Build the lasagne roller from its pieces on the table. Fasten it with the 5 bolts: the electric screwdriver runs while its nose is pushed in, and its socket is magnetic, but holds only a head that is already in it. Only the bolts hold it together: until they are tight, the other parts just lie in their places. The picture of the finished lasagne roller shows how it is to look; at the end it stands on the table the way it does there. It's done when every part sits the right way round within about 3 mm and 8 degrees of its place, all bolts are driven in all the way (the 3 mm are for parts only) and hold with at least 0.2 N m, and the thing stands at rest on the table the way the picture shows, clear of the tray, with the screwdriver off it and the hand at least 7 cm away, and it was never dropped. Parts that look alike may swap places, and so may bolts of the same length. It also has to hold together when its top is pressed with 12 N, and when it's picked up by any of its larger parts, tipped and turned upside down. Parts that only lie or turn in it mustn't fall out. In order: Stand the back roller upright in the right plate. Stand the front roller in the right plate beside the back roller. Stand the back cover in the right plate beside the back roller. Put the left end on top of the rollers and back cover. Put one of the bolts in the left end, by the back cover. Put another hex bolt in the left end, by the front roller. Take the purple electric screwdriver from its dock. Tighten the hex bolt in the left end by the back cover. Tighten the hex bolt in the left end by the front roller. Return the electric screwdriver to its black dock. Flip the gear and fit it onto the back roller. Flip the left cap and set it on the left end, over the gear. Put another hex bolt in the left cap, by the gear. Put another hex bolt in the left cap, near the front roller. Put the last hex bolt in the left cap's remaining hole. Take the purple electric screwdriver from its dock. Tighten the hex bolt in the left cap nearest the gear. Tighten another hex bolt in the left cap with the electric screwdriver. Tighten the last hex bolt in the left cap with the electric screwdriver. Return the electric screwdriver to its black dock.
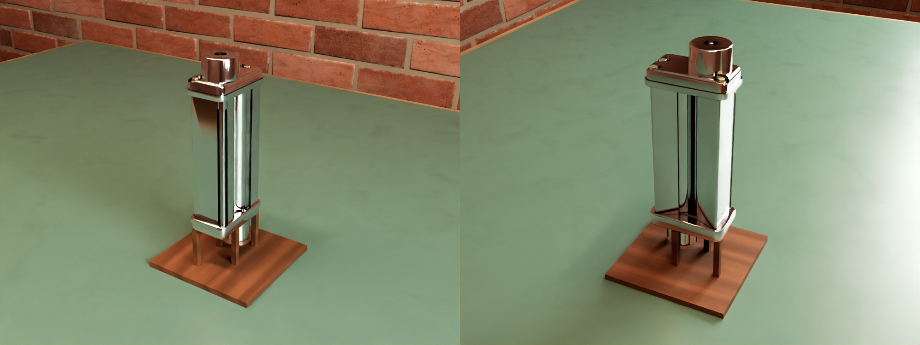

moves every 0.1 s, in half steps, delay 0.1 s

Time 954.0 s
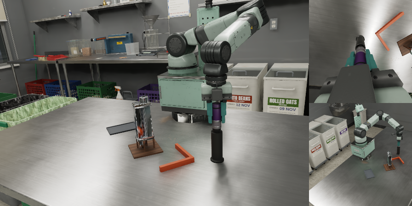C517 R546581448500600501401500516032e597497506

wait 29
R501500498500500500514
hold
hold
R500500500498500499500
hold
hold
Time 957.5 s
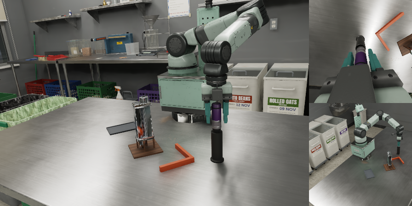C517 R546581448500600501401500516046e597497506

hold
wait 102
R500494500
R501482503
R501462503
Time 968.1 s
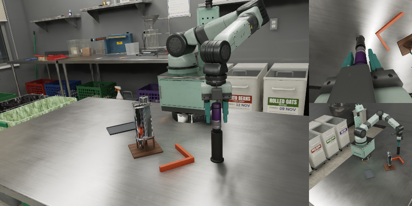C517 R546581448500600500401500516046e597497507

R502444501
R501428498
R499414497
R499412497
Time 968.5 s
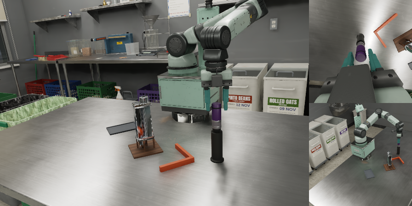C517 R547568448500600500401500516046e596491509

R498420499e493468515
R498430499
R500444500
R500456500
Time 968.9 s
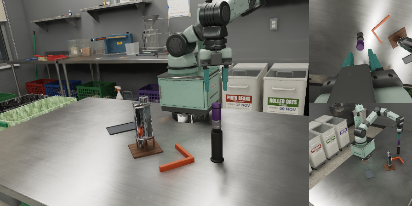C517 R546552448500600500401500516046e595483512

R500470500
R500484500
hold
R500498500
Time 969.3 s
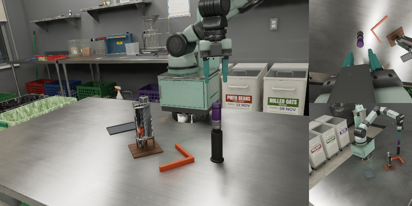C517 R546546448500600500401500516046e594480514

hold
hold
hold
hold
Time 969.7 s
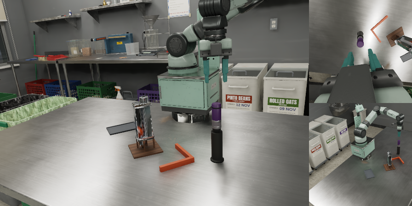C517 R546546448500600500401500516046e593480514

hold
hold
hold
hold
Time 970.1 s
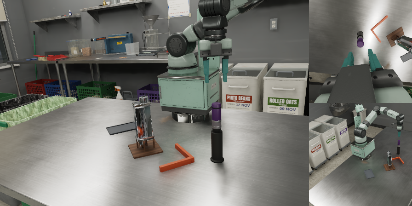C517 R546546448500600500401500516046e593480514

done
